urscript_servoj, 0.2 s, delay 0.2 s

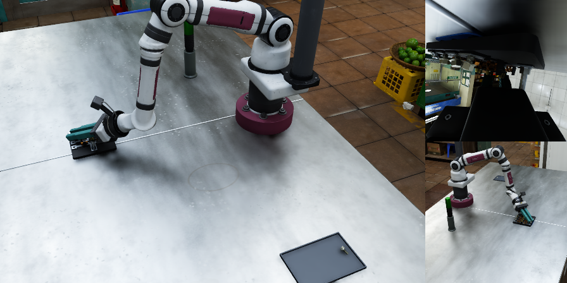R joints -7 64 104 -149 68 -33, 543 -92 28, 72 -56 -40, 59 81 -7, 11. Camera 518 875 728, -29 -72 -63, -93 37 0
servoj([-0.1153, 1.1202, 1.8108, -2.6030, 1.1909, -0.5808])
rq_move(219)

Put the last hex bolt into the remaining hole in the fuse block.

rq_move(173)
